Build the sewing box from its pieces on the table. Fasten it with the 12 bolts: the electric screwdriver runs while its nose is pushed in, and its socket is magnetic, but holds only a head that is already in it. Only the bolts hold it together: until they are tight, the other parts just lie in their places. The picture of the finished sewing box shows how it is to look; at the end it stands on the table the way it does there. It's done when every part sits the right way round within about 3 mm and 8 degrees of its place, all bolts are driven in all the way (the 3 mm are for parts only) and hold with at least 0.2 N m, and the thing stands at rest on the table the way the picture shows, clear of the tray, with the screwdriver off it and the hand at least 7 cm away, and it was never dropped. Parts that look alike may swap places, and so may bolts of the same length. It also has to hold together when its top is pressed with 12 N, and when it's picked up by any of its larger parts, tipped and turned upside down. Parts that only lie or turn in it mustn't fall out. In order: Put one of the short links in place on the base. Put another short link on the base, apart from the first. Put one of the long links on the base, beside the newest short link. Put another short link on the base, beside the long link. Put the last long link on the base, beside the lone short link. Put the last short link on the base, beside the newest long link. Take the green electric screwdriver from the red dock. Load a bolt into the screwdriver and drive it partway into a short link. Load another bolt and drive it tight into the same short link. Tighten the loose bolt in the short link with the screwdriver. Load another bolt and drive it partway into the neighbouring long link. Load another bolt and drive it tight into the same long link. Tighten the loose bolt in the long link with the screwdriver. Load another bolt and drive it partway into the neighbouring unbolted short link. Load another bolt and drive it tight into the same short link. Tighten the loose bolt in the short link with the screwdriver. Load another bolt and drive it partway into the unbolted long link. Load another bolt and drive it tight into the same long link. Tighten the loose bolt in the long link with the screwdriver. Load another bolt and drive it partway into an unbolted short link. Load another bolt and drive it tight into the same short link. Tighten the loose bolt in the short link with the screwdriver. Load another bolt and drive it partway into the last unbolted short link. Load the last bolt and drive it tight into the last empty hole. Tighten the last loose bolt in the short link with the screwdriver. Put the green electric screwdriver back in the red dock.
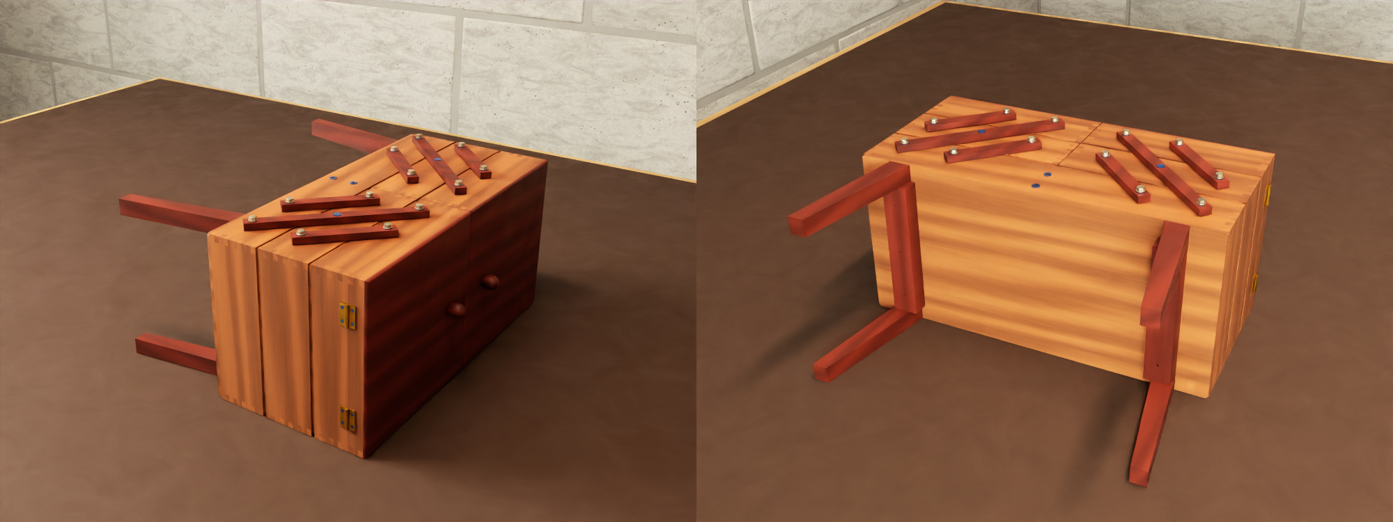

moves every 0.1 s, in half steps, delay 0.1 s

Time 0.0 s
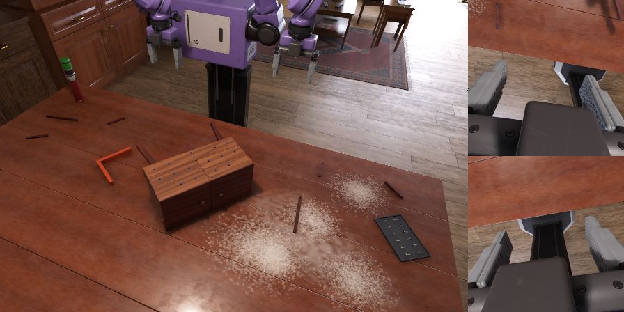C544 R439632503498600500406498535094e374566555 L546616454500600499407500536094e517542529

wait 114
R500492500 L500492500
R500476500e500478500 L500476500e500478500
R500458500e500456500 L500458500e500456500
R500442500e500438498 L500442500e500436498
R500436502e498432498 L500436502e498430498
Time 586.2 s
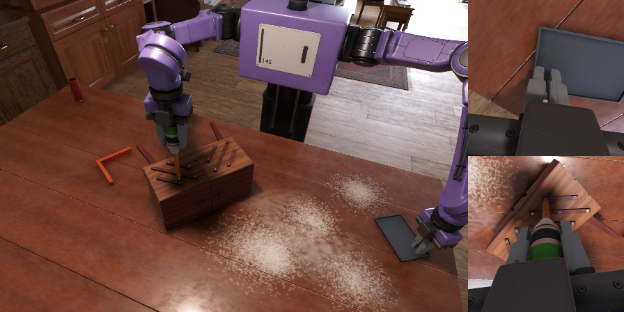C544 R466625384498600499400498510037e446593463 L639695358497600500481500598008e648582417

R503514507 L500516502
R499514504 L500520502
R500512502 L500520502
R500508502 L500520502
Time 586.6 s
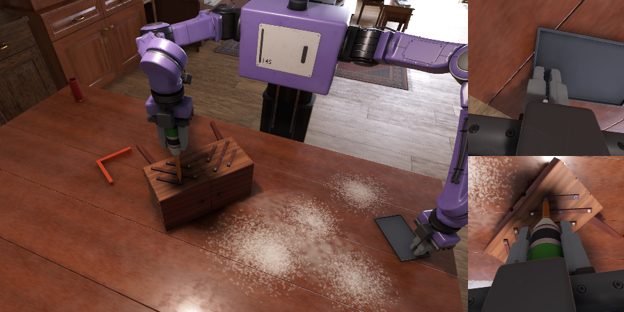C544 R466627384498600499400498510037e445594464 L639698358497600500481500598008e648583416

R502506500 L500516500
L500512500
hold
R500500500
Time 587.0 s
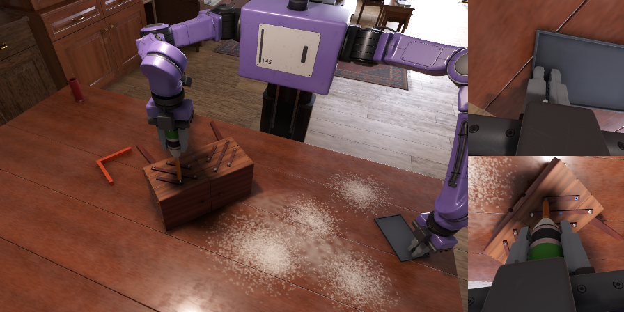C544 R466629384498600499400498510037e445595464 L638701358497600500481500598008e647585415

R500502502
R500502502e500510498
R500502502
hold
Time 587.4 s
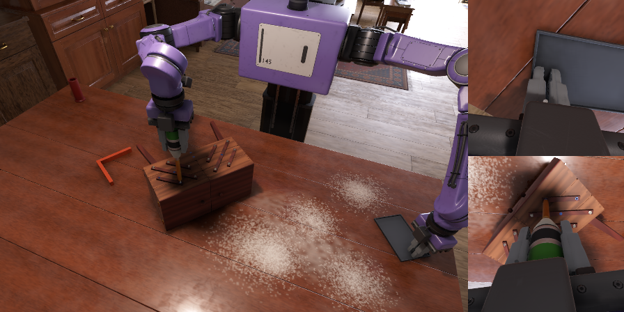C544 R466629384498600499400498510037e445596464 L638701358497600500481500598008e647585415

hold
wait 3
L500500500
L500500500500500500503
R500498500 L500500500500500500503
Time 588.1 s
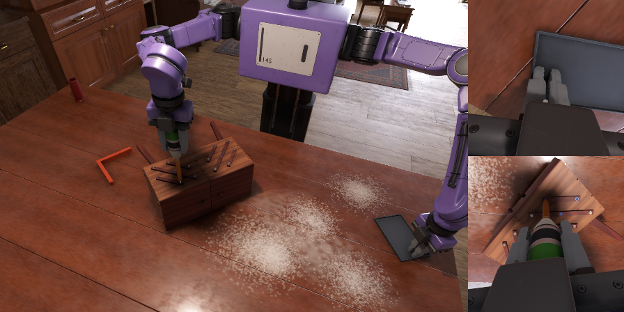C544 R466630384498600499400498510037e445596464 L638701358497600500481500598009e647585415

R500502502 L500500500500502500496
R500506502
R500506502
R500504500
